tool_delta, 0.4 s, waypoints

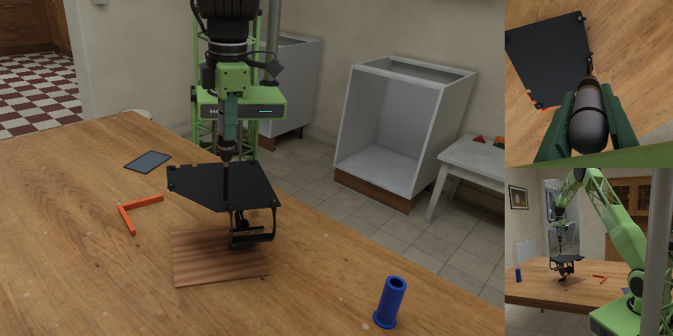R -31 280 628, 1 100 2, 26 1 -97, 32. Base. Camera 643, 3 48 88, 100 -5 0

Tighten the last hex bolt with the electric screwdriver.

R511495505494498500468 B500500500
